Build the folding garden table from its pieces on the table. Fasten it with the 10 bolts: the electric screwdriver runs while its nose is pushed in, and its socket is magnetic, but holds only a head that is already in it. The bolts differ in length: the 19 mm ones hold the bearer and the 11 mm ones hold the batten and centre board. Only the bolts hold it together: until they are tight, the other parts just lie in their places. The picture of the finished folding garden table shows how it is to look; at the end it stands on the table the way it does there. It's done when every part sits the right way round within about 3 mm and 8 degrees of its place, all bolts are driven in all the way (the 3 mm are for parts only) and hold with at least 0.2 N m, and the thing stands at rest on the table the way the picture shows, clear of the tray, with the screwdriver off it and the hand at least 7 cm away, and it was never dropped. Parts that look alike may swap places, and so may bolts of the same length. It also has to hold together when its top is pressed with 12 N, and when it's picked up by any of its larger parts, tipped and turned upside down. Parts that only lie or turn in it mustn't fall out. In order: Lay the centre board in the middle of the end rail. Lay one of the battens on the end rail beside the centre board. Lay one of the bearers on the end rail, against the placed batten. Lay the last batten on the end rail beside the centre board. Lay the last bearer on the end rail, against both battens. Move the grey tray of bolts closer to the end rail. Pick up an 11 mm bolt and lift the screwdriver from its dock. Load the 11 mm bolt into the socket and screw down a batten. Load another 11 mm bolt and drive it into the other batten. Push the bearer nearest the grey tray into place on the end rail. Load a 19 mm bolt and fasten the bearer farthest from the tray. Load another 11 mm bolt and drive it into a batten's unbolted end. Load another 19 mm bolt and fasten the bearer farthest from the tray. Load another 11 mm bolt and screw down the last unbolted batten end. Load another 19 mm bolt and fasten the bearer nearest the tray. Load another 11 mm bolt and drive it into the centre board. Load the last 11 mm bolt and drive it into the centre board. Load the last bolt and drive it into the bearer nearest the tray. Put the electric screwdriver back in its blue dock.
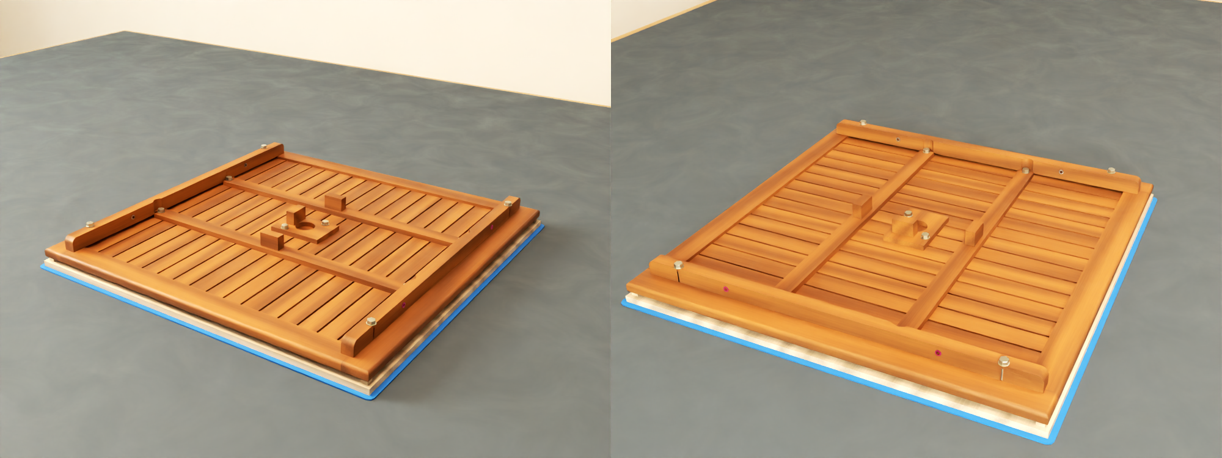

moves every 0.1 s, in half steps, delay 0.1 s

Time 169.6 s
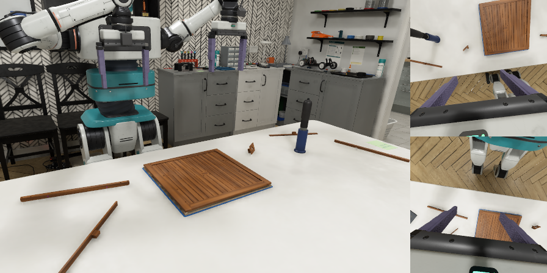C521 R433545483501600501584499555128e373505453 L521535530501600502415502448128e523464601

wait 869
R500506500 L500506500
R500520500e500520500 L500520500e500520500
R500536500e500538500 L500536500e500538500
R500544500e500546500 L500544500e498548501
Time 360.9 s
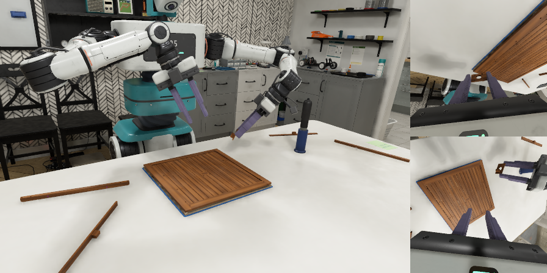C521 R495564457546589503589454503041e402526424 L531589504438578510477494403047e586524567

L438466415514474545500
L438464415516476544500e488532437
L439462412518478545500
L444464416516482541500
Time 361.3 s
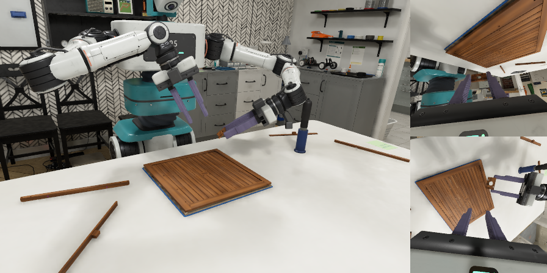C521 R495564457547588502588453503041e402526424 L515579481413549502500503400047e584531552

L452472428515484537500
L465480446512488528500
L477486464507492519500
L486494482505494509500
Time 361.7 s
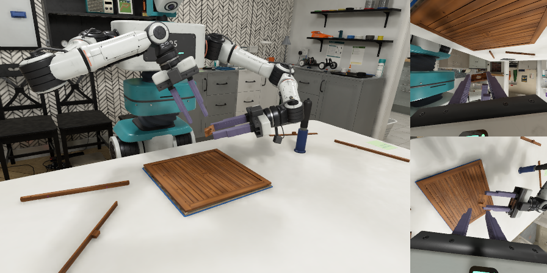C521 R495564456547588502588453503041e402526424 L505571464403523496508517402047e578540540

L495498496
hold
hold
hold
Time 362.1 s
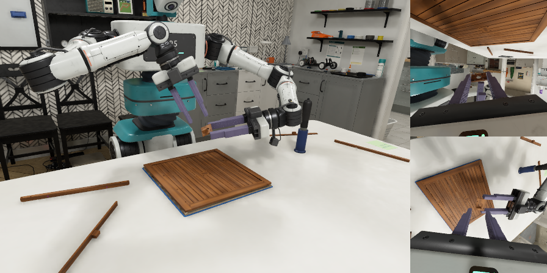C521 R495564457547588502588453503041e402526424 L503570462402519494510519402047e578541539

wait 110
R500500500500500500494
R503504501
R504510500500500500490
R509516500
R513522500
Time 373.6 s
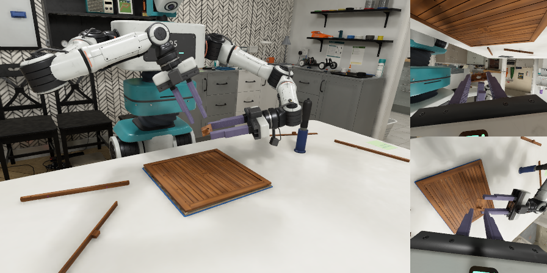C521 R495565457547588502588453503031e402527424 L503570462402519494510519402047e578541539

R516528501502500499500
R516530501
R513526500
R510518502
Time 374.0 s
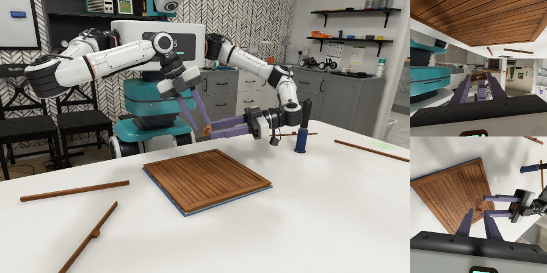C521 R499571457547588503588453502031e404530425 L503570462402519494510519402047e578541539

R505512502
R504506500500500500468
hold
R500502500
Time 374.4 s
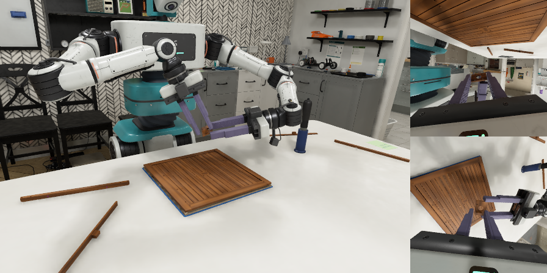C521 R500573457547588503588453502031e405532425 L503570462402519494510519402047e578541539

hold
hold
hold
L500500500500500500514
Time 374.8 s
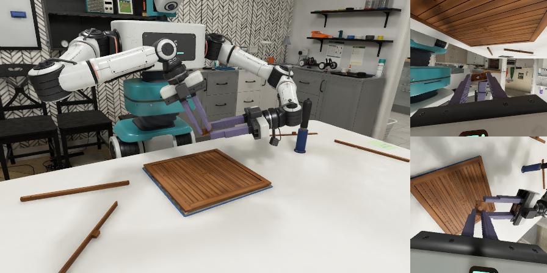C521 R500574457547588503588453502016e405532425 L503570462402519494510519402047e578541539

hold
hold
hold
hold
L504500500
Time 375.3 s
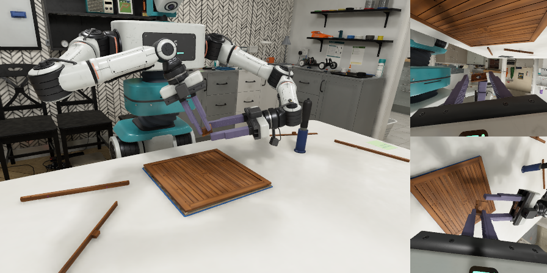C521 R500574457547588503588453502016e405532425 L503570462402519494510519402061e578541539

L512498501
R500502500501506502500 L523494502
R500508500504512507500 L535492502
R498520501506522515500 L542490503
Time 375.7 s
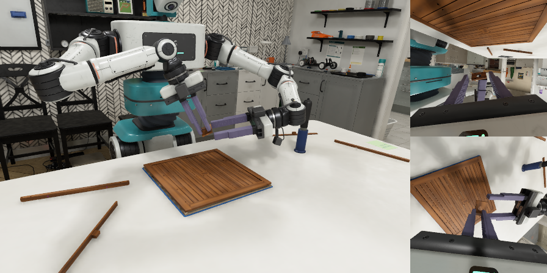C521 R500574457546589502589454499016e406532425 L507569462402519494510519402061e578540539

R497530499507534523500 L542490503
R497540499506546529500 L535492502e506488499
R496546500506556533500 L524494503
R496548500505560536500 L520496499
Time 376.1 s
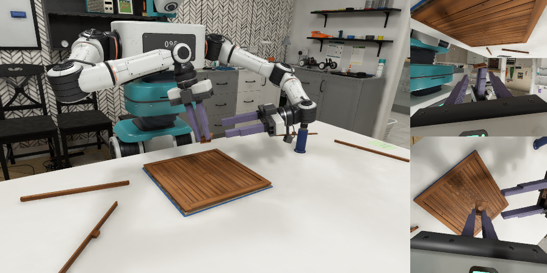C521 R500581457528596496591472470016e416532426 L516568463402519494510519402061e579538540

R496548500500562536500 L520496492500496500500
R494548501497560533500e572488522 L535496480500492500500
R494546501493556530500e564466519 L556496469500488500500
R496544500492546524500e552472518 L565492464500486500500
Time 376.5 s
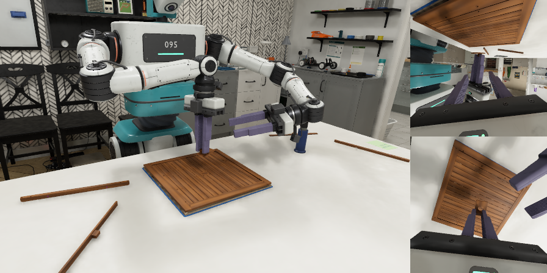C521 R499592458498599490572495431016e433532430 L522566460402519490514519403061e579538539

R497544499493534517500 L564492463500486500500
R498542501496522509500 L553494468500488500500
R499536503499510503500 L536496479499492498500
R501526502500504500500 L520498490499494498500
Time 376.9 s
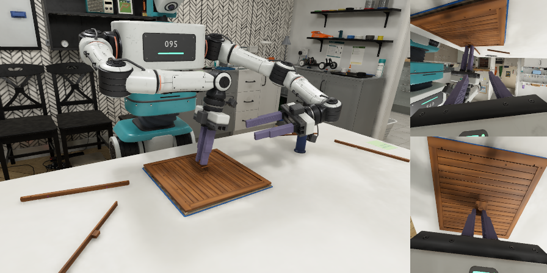C521 R498601459483598488555499416016e442530435 L535565452404519481523519405061e578536535

R500518500 L507500496
R500510500
R500504500
L500500500
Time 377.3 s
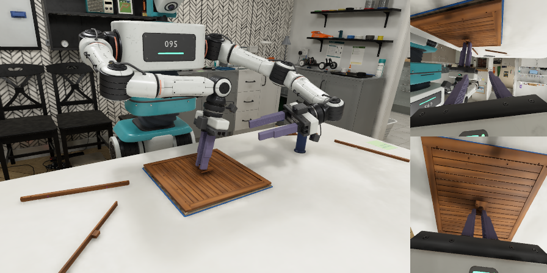C521 R498604459483598488554499416016e443533435 L537565451404520479525519405061e578536535

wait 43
R500506500
R499512498
R497516499500498500500
R500516500
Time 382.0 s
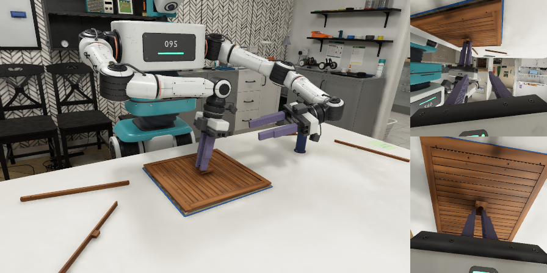C521 R498606459483598488554499416016e443533435 L537565451404520479525519405061e578536535

R500512500
R500508500
R500506500
R500506500
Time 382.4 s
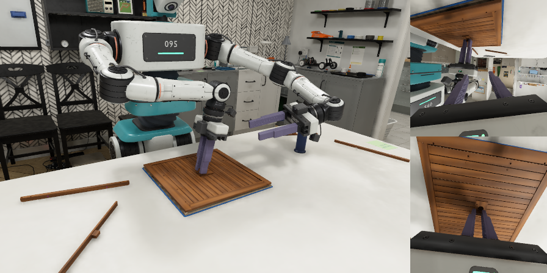C521 R498608459483598488555499416016e442534436 L537565451404520479525519405061e578536535

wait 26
R500506500501500502515
R500506500501500502513
R500506500500500500500
hold
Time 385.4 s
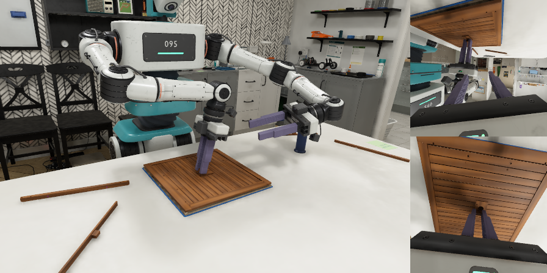C521 R498608459483598488555500416016e443534436 L537565451404520479525519405061e578536535

hold
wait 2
R499494498
R499480498
R499460498
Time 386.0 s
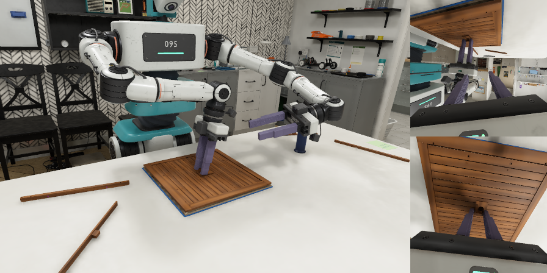C521 R498608459483598488555500416029e443534436 L537565451404520479525519405061e578536535

R500446500
R500446500e504466494
R500458500e504458494
R495474494500506500500
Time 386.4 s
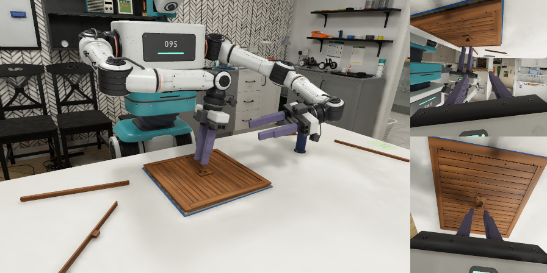C521 R498598459483598488555499416029e443529434 L537565451404520479525519405061e578536535

R488488486499514498500
R474496475497528495500
R461496464494542492504
R449496452493556490500
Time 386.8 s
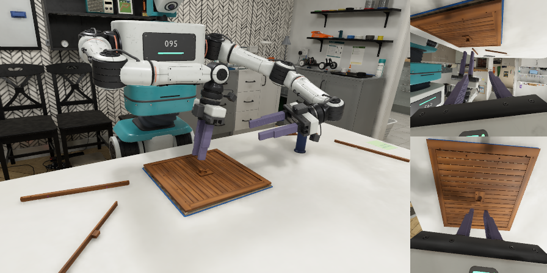C521 R495594456484598489544497410029e438525432 L537565451404520479525519405061e578536534

R440498443495566489500
R434502437495572489500
R433504435495572489500
R434504437495572491500
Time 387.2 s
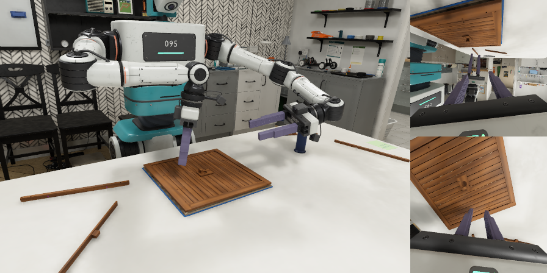C521 R483594444487599491497491400033e420526426 L537565451404520479525519405061e578536535

R434504437495574491500e411496494
R432506438495574491500
R432508438496572493500
R434510437498572492500
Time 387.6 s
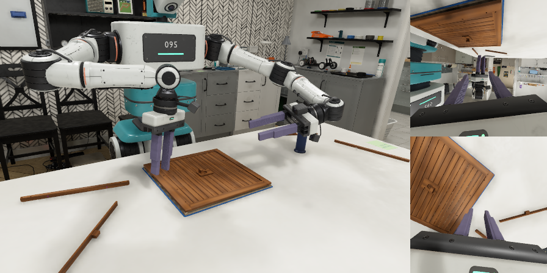C521 R470595430491599494443490419033e399526424 L537565451404520479525519405061e578537535

R433512435498572492500
R432514434499572494500
R433518435501574493500
R441518442501568493500
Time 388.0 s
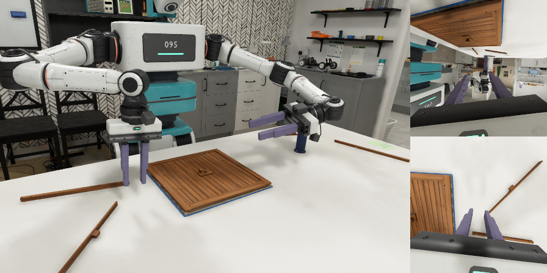C521 R457597416494600497411493455033e383526428 L537565451404520479525519405061e578536535

R447516449500558496500
R459512460501544497500
R475510473499530498500
R487506484499518498500
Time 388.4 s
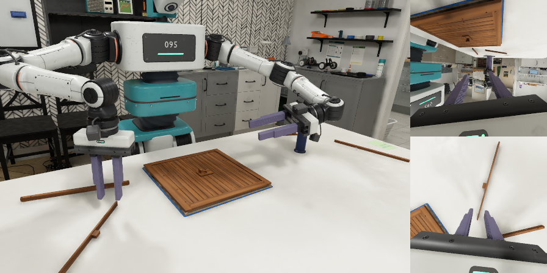C521 R444601402499600500400499506033e373527431 L537565451404520479525519405061e578536535

R495502494500506500500
hold
hold
hold
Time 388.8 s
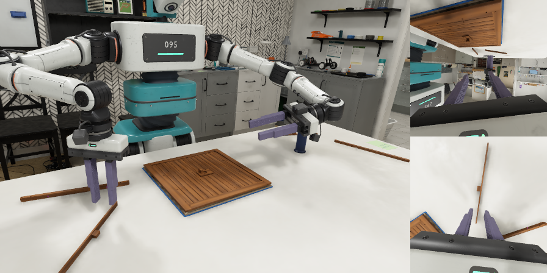C521 R442602400499600500401499514033e372527432 L537565451404520479525519405061e578536535

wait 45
R500502500500500500490
R500506500
R500514500500500500485
R502526499
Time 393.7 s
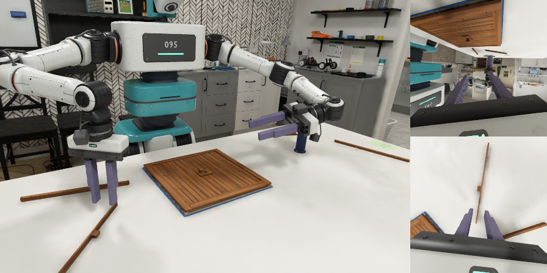C521 R443602400499600500401499514033e372527432 L537565451404520479525519405061e578536535

R502534499
R499534498
R499532498
R500526500
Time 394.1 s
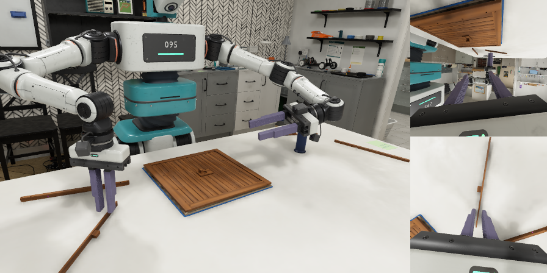C521 R443609400499600500401499514018e373530432 L537565451404520479525519405061e578536535

R502518499e504498498
R502510499
R502504499
hold
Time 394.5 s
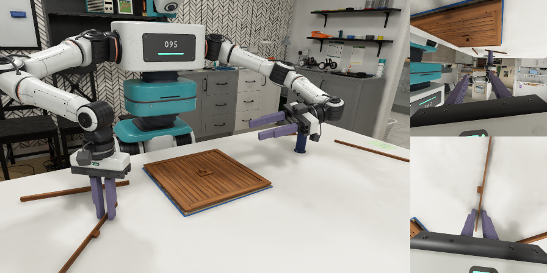C521 R443613400499600501401499514018e374530431 L537565451404520479525519405061e578536535

hold
R500500500500500500481
hold
hold
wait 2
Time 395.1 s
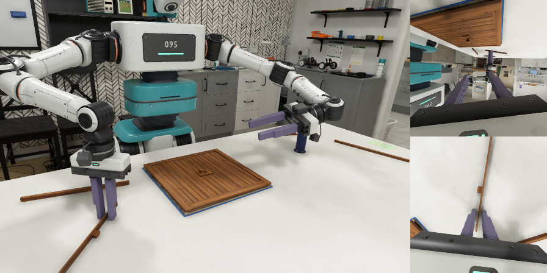C521 R443613400499600500401499514011e374530431 L537565451404520479525519405061e578536535

hold
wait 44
R500494500 L495500498503498496500
R500484500 L487500496507494487496
R501472502 L475498495513486478500
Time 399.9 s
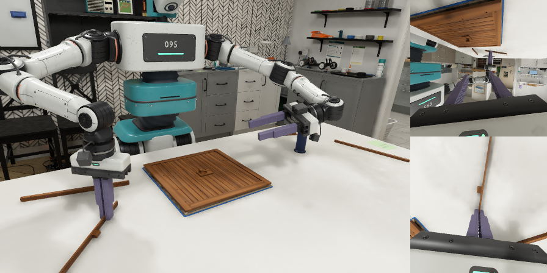C521 R443613400499600500401499514003e374530431 L536565451405521478526519405061e578536535

R505462506502498499500 L465494493519480468485
R516448514504494498500 L458492492524474459500
R529438521507490496500 L453490492525468451496
R543436536514484493500 L452490493525466449500e509404509
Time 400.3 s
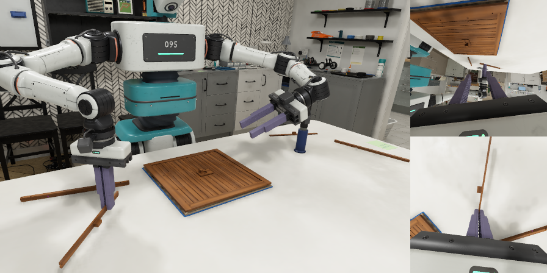C521 R445604401500600501401500512003e374528431 L528565449417546470544523413046e583526544

R557436550519476488500e523488488 L452490493525464451500
R567440560523470484500 L451488492523462452500e480388456
R574446565528464479500 L453488492520460452500
R577448566530460471500 L461480493516464456500
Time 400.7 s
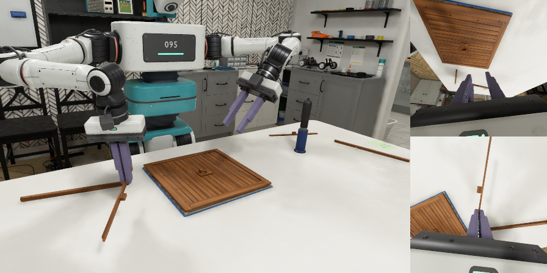C521 R454592410505599512400506498003e379525429 L518565447445575463570517430042e582504541

R577460571532456466500 L469488496513468464500
R576466569531454459500 L478490496509474473500
R572470566531454455500 L485492497504482482500
R566474563528456450500 L490494498503492492500
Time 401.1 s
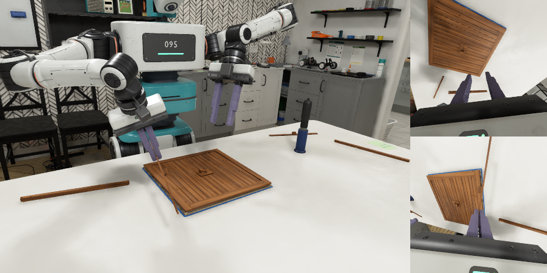C521 R473580428521588542413536467003e387528427 L510562444484592463588497453042e570484526

R562480560526460446500
R560486557527462443500 L500500500
R557490554526466442500
R550494544521472444500
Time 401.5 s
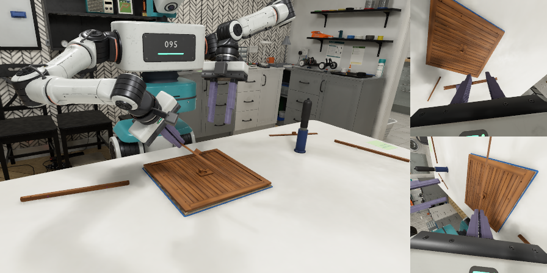C521 R487574441535565568448573456003e395537427 L509562444489593464590494456042e567481524

R541500535517478451500 L500500500
R529502526513484464500
R517502516508490476500
R508502507503496487500
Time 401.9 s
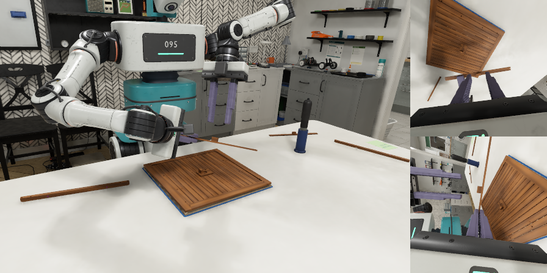C521 R494573449540542581484591461003e402548431 L509562444489593464590494456042e567481524

hold
hold
hold
hold
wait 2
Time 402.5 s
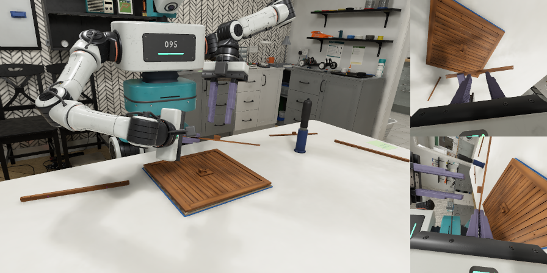C521 R496573450541537583492592463003e403549431 L509562444489593464590494456042e567481524

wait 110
L500500500500500500493
L499504498
L500510496500500500490
L498518492
L496526488
